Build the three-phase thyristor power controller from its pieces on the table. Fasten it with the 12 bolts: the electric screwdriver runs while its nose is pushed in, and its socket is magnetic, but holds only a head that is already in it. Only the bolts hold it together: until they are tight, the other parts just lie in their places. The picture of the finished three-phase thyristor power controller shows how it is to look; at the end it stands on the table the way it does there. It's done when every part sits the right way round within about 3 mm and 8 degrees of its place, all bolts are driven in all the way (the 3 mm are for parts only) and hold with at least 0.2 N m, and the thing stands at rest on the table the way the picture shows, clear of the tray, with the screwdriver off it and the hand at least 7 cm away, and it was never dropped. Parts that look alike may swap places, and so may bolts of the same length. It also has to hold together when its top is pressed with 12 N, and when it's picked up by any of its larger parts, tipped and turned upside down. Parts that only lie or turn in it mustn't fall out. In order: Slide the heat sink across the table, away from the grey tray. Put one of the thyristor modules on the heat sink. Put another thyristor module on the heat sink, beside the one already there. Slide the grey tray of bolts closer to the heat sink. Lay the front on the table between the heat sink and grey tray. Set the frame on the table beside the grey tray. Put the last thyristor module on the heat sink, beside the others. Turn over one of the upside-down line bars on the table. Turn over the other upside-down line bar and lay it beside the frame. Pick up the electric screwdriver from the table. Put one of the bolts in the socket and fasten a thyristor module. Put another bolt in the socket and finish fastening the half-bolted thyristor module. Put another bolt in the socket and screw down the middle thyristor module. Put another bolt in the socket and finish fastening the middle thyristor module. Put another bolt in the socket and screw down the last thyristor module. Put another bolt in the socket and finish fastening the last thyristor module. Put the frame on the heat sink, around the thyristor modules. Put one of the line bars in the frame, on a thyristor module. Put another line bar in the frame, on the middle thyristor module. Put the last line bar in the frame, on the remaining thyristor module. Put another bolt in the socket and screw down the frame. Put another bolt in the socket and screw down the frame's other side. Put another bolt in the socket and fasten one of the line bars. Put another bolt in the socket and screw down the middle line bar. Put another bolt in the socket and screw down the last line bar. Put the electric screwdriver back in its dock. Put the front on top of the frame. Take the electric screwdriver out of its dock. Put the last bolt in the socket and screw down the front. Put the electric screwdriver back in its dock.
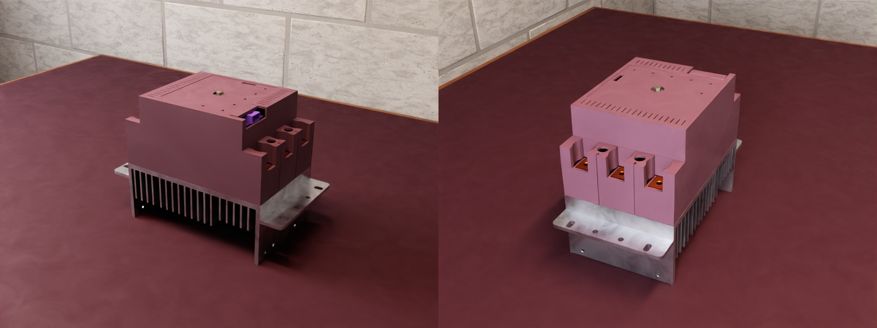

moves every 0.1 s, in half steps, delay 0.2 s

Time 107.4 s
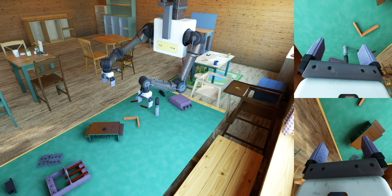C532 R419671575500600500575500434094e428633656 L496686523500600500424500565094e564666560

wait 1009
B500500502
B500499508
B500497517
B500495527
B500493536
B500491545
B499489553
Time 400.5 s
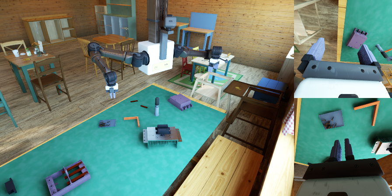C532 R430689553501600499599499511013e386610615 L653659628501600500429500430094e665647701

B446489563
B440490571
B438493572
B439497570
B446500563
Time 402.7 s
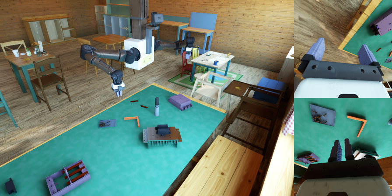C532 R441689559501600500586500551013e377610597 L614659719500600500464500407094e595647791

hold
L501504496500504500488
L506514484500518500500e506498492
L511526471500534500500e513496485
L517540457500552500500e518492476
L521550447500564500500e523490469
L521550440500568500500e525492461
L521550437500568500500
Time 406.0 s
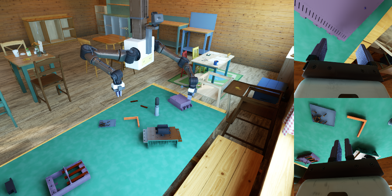C532 R441689559501600500586500551013e377609597 L609733621500600500554500584082e598669700

L474530460498538499500
L488514480500520500500
L495510491
hold
hold
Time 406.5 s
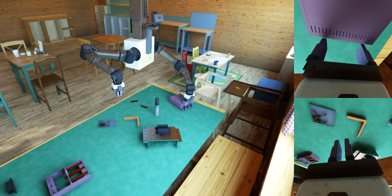C532 R441689559501600500586500551013e377609597 L602742608500600501583499556082e587672685

hold
hold
hold
hold
hold
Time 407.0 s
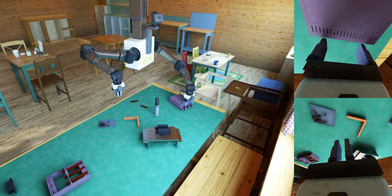C532 R441689559501600500586500551013e377609597 L602742608500600500583500556082e587672685

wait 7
L500506500
L500518500498500499500
L498530499
L497534497498500499500
L497534497
L500534500
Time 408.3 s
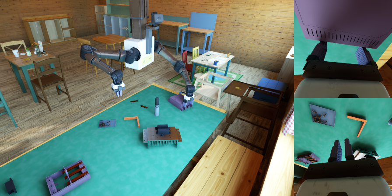C532 R441689559501600500586500551013e377609597 L602746608500600500583500556082e586673684

L502532501
L500524500
L500514497
hold
L500502500
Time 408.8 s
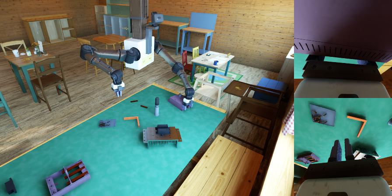C532 R441689559501600500586500551013e377609597 L601754608501600499583500556082e581677682

L499500502500500500460
L499500502500500500460
L500500500500500500460
hold
hold
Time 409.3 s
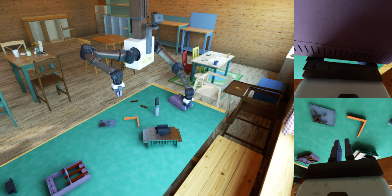C532 R441689559501600500586499551013e377609597 L601754608501600499583500556082e581677681

L500500500500500500460
L500500500500500500490
L500500500500500500490
L500500500500500500490
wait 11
L500494500497500497500
L499480502491500492500
